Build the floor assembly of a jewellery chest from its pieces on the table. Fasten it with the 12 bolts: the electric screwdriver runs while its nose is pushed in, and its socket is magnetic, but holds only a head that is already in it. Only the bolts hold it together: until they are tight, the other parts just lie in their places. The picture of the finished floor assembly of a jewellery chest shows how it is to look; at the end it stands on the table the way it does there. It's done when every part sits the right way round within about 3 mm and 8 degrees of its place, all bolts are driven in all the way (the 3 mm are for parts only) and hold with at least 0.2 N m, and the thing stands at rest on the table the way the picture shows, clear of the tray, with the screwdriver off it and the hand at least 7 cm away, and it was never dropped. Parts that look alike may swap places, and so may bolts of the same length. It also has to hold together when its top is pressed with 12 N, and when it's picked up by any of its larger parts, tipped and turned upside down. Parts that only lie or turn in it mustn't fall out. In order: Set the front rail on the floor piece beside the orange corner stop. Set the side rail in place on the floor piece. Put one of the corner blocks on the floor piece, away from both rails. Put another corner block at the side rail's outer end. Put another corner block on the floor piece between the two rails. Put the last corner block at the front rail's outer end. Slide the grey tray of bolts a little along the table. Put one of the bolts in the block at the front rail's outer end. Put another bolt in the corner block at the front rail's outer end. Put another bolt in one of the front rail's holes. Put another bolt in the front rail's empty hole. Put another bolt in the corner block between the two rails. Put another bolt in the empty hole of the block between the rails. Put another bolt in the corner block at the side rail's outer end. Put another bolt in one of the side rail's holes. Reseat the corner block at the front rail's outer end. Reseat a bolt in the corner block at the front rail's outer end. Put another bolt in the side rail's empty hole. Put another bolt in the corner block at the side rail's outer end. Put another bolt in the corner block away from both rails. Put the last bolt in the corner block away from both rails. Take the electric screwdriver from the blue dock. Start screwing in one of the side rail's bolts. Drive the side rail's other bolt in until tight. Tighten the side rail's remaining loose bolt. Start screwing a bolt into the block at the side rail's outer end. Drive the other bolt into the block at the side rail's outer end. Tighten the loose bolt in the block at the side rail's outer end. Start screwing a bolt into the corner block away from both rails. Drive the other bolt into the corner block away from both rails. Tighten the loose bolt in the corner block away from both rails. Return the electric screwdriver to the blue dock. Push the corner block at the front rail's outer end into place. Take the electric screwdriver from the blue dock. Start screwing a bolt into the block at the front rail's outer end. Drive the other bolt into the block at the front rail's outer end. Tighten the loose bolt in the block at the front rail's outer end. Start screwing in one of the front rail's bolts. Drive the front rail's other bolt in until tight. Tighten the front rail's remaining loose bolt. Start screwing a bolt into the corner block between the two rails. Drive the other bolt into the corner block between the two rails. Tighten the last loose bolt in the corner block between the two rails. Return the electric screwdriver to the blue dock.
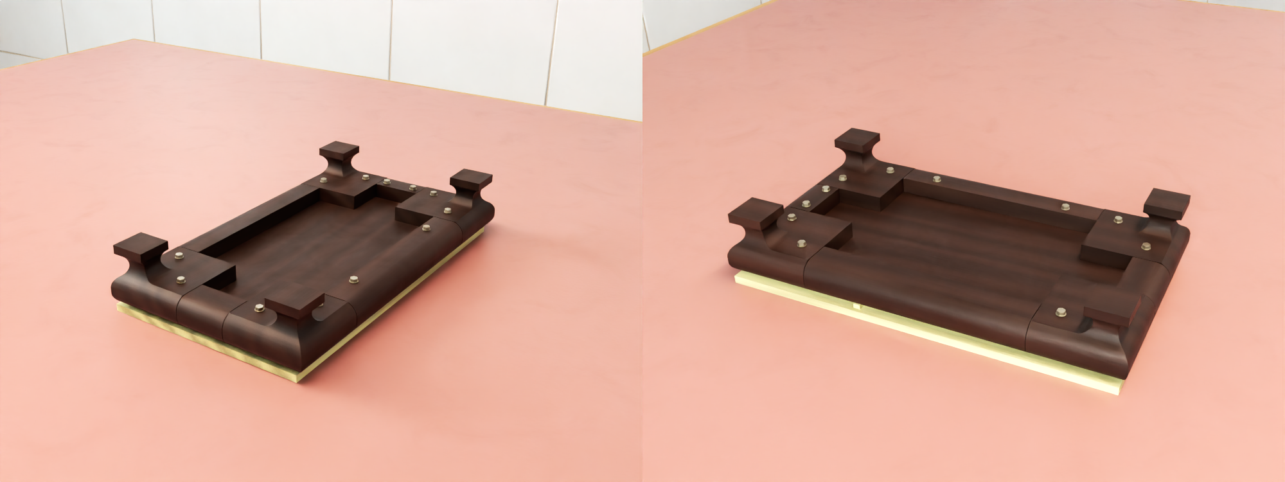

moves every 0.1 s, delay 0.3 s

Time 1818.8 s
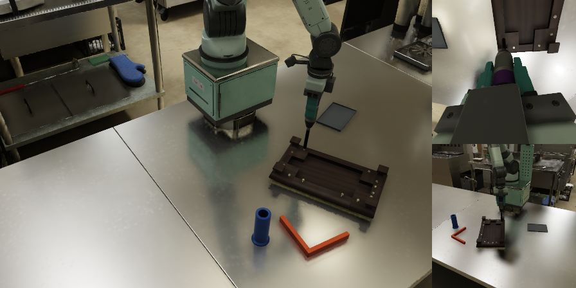C540 R570673491500600502459502409033e523548497

R500500500
R500501500
R500501501499500500500
hold
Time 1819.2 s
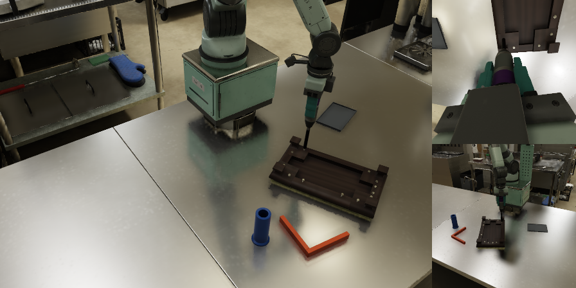C540 R570673491500600501459501409033e523548498

R500500501
R500502501
R500503501
R500503501
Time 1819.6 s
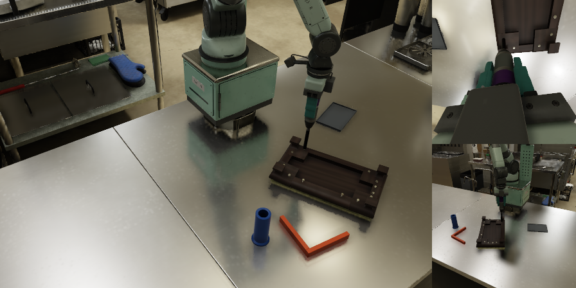C540 R570673491500600500459500409033e524548498

R499505501
R499505501
R500504500
R500504500
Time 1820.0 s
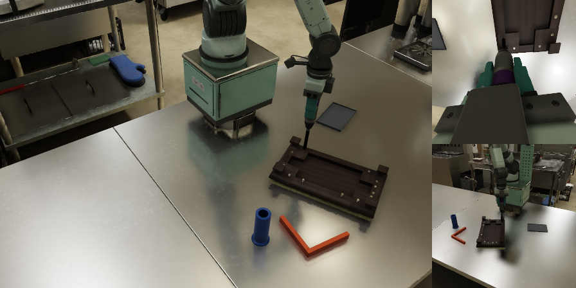C540 R570675492500600500459500409033e525548498

hold
R499503501500500500500
hold
hold
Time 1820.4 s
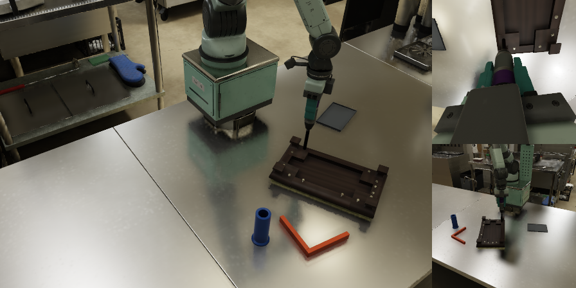C540 R570675492500600500459500409033e526548498

hold
hold
hold
hold
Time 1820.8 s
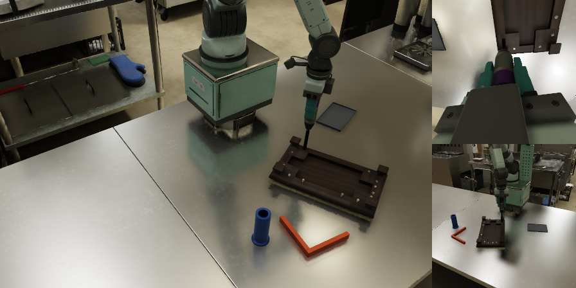C540 R570675492500600500459500409033e526548498

hold
hold
hold
hold
